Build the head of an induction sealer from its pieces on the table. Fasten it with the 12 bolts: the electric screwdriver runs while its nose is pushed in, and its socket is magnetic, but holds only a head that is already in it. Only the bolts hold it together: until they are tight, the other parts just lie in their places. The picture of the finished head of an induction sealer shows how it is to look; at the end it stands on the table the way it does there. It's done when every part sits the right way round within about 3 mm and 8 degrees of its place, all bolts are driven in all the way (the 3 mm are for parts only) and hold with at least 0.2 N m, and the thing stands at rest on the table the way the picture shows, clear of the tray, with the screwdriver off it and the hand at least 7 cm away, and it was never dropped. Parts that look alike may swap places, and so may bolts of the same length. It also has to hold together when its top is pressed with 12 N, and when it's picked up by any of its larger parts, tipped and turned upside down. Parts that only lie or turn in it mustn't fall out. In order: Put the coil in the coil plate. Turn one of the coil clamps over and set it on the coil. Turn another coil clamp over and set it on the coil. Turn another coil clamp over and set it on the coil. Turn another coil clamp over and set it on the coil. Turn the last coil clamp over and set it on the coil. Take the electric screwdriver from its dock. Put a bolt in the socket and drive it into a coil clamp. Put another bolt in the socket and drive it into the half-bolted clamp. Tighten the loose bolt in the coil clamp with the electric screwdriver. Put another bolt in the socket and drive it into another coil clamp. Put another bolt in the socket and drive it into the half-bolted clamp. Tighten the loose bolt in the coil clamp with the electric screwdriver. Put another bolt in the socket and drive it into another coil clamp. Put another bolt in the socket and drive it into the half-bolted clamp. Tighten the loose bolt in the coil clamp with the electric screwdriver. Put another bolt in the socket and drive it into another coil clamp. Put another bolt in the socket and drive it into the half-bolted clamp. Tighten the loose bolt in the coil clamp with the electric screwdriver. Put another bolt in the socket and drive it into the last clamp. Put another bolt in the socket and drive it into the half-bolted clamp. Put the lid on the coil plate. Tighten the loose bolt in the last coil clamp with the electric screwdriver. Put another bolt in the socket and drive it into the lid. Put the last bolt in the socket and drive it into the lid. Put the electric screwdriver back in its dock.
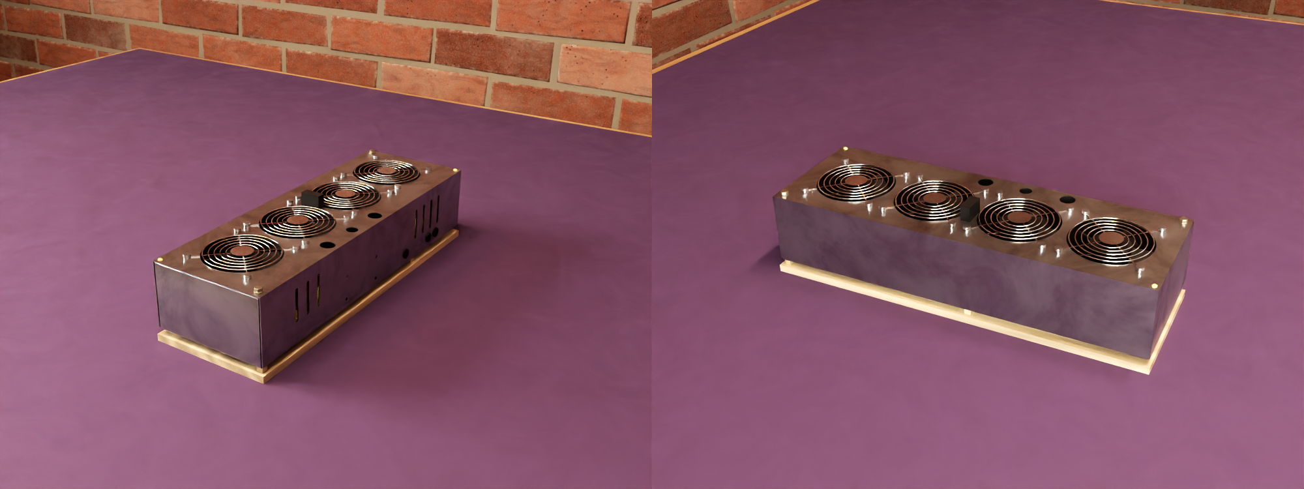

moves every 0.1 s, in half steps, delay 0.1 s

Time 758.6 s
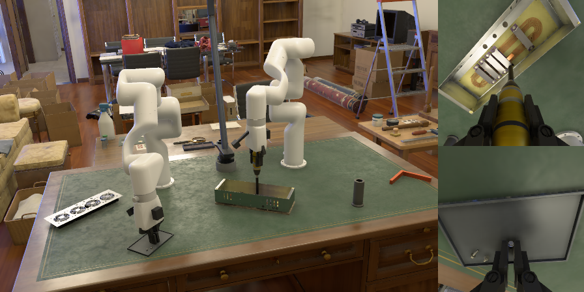C521 R432712571508599494560500580006e426586656 L529674646499600500458500591032e577576734

R502500499 L499500503
R505502497
R508502493 L503500501
R508502493 L501500497
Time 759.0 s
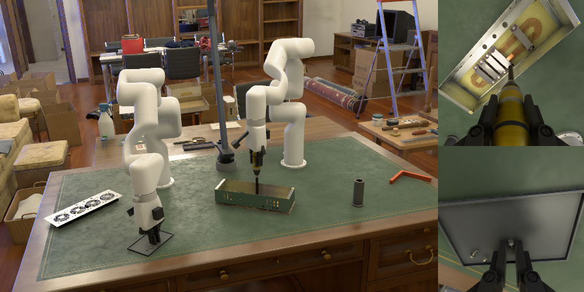C521 R432712571508599494560500580011e426587656 L529674646499600499458500591032e577576734

hold
L497500499
R500504500
L499500503
